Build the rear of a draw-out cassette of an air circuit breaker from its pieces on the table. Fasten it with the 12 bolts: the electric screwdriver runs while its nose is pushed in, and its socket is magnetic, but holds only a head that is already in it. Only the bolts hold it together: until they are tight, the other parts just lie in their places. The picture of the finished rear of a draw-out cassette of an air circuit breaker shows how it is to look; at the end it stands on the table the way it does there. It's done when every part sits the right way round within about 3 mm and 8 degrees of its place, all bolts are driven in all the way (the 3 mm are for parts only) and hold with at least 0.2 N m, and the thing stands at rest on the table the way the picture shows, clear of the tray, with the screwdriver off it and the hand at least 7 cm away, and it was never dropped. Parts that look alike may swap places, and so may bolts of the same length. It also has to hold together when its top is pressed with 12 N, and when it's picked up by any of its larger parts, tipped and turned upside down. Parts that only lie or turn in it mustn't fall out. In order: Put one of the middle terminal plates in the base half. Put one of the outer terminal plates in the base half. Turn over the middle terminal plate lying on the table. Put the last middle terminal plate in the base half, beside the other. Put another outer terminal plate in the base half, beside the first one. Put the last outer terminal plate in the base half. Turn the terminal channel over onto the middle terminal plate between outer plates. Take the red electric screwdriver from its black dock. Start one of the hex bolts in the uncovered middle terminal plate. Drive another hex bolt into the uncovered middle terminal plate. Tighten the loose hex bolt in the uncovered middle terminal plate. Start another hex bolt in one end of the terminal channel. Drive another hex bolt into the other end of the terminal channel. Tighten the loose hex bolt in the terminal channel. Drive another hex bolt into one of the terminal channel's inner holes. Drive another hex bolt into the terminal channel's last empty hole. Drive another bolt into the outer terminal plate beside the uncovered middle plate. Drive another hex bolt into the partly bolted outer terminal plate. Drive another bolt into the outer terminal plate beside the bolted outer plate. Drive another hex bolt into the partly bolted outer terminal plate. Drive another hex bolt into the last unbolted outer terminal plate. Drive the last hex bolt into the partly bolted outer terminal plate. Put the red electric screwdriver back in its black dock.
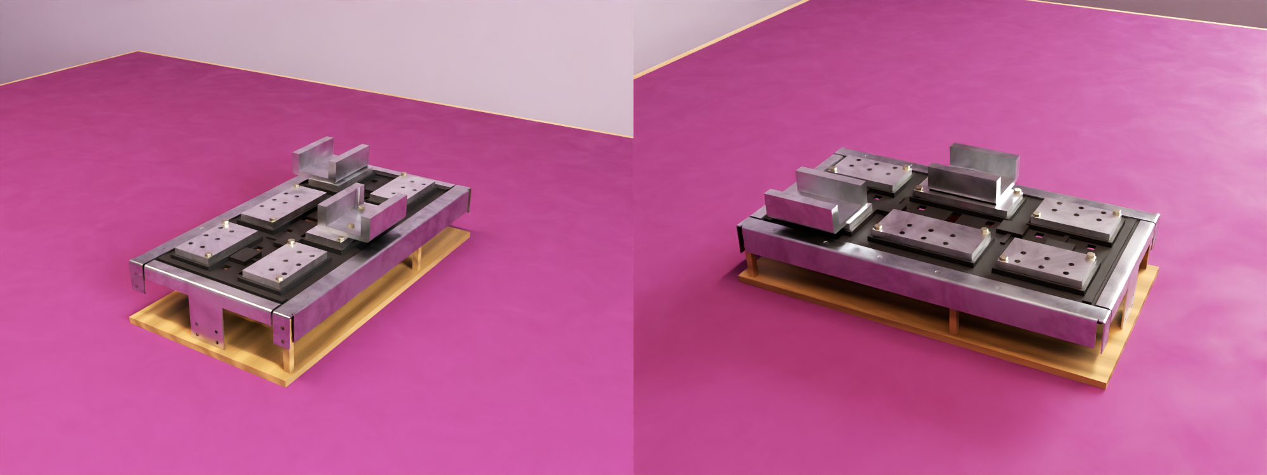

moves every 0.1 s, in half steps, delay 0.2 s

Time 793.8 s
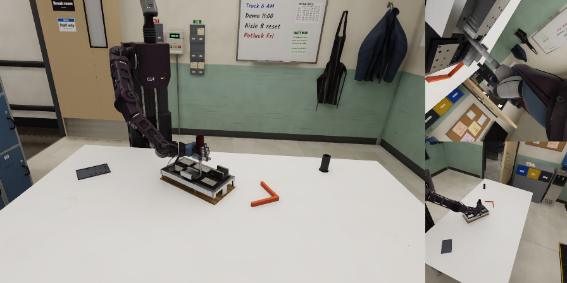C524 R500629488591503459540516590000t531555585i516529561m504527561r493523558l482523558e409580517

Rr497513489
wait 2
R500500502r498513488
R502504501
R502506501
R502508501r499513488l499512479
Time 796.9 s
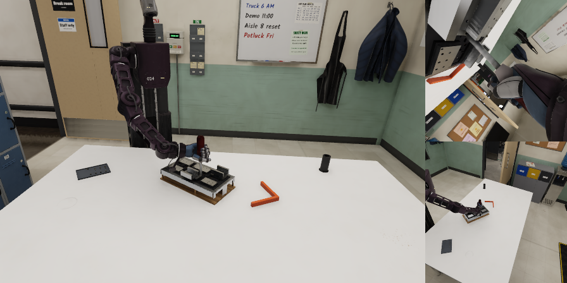C524 R501630488591505459540516590000t530555586i516529561m505527561r493523558l482523558e410584520

hold
hold
hold
Rt498504498l498511479e494516508
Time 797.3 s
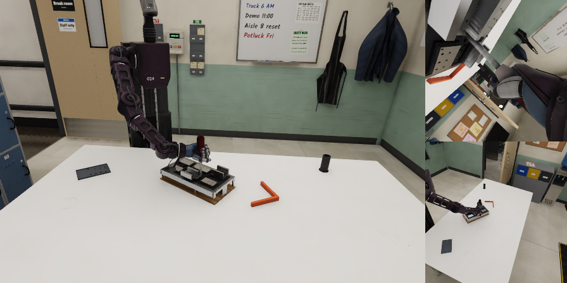C524 R501630488591505459540516590000t530555586i516529561m505527561r493523558l482523558e410584520

hold
R498504500
hold
hold
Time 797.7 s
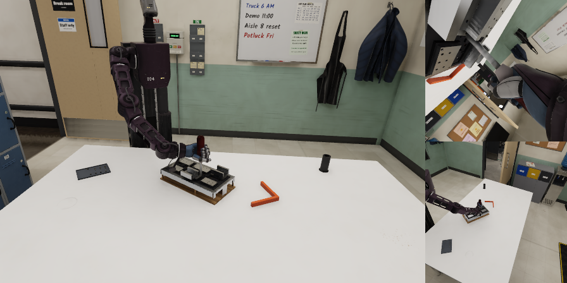C524 R501630488591505459540516590000t531555586i516529561m505527561r493523558l482523558e409586520

R500506500m500509485
hold
Rl499512479
Rt498503497
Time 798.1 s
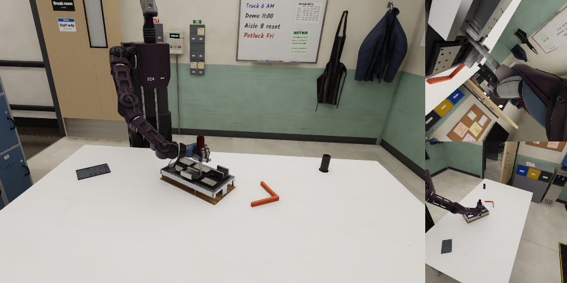C524 R500630488591505459540516590000t531555586i516529561m505527561r493523558l482523558e410586520

hold
R499504502
hold
hold
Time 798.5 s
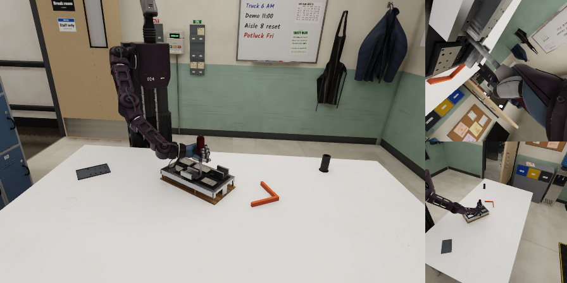C524 R501630488591505459540516590000t530555585i516529561m505527561r493523558l482523558e410586520

hold
Rt499503499
R500506500
Rt498503500
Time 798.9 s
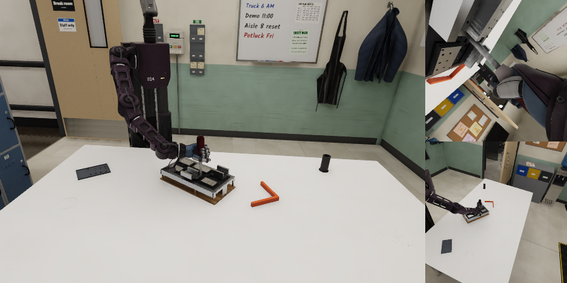C524 R500630488591504459540516590000t530555584i516529561m505527561r493523558l482523558e409586520

Rt498503499
hold
Rr498513488
hold
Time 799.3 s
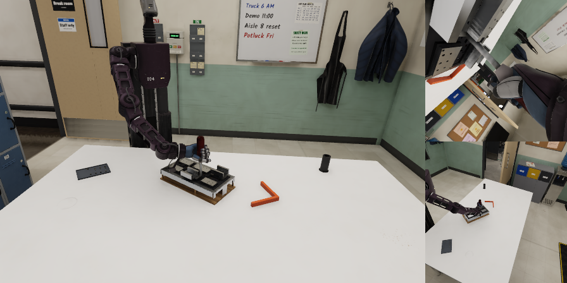C524 R500631488591505459540516590000t531555586i516529561m505527561r493523558l482523558e410586521

hold
hold
R499506502
Rm500509486
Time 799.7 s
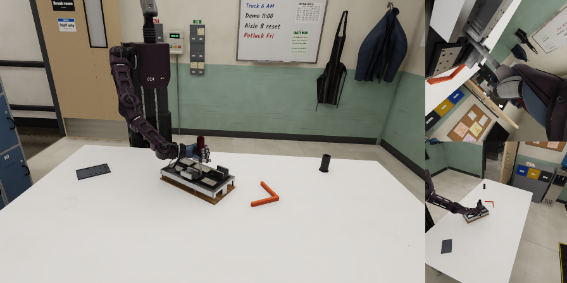C524 R501631488591505459540516590000t531555586i516529561m505527561r493523558l482523558e410586521

hold
hold
hold
hold
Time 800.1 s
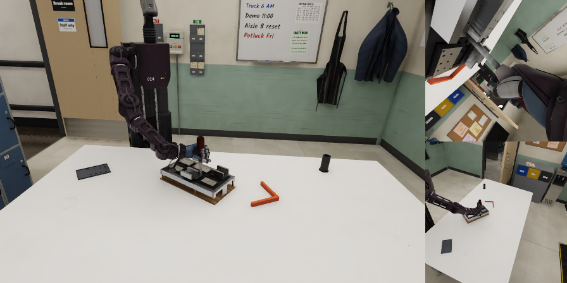C524 R500631488591504459540516590000t531555586i516529561m505527561r493523558l482523558e410586521

hold
hold
R500506500
hold
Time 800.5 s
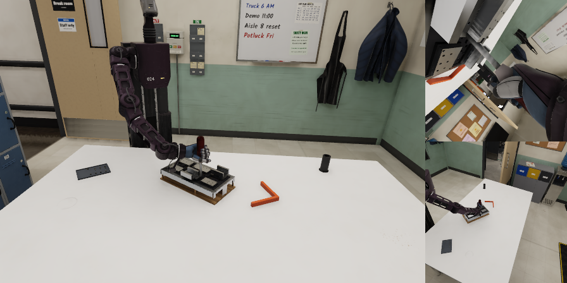C524 R500631488591504459540516590000t531555586i516529561m505527561r493523558l482523558e410586521

hold
hold
hold
Rt497503498l498511479e497530523
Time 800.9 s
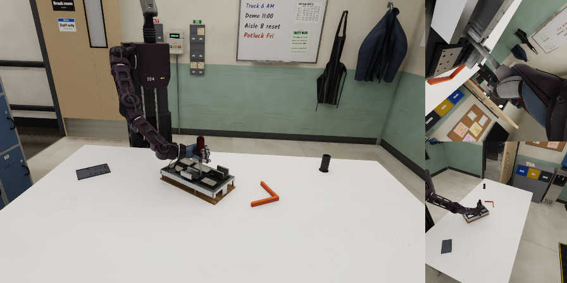C524 R501631488591505459540516590000t531555586i516529561m505527561r493523558l482523558e411586521

Rm499509485
R496504501
R498500500
R498496500
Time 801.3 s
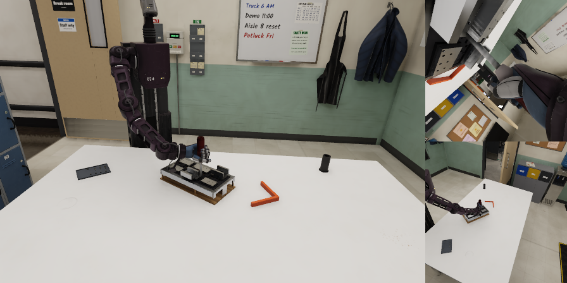C524 R501631488591505459540516590000t531555585i516529561m505527561r493523558l482523558e410589523

R498496500
R500494500
R500490500l499512479
R500482502
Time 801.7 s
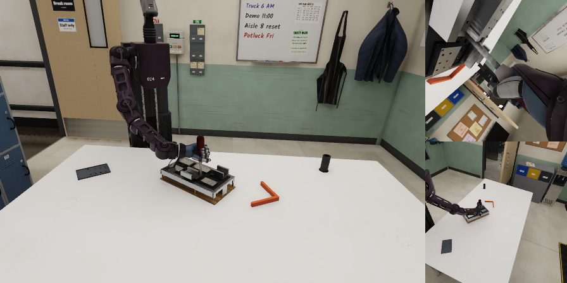C524 R500630488591504459540516590000t530555585i516529561m504527561r493523558l482523558e408590523

R500476502
R500478502
R500484502m500509485
R500490502
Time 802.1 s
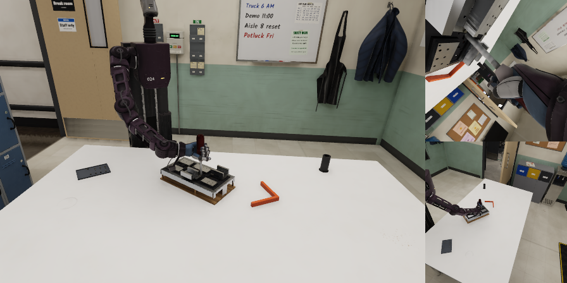C524 R500628487591504458541516590000t530555585i516529561m504527561r493523558l482523558e406590522

hold
hold
hold
Rt498503499
hold
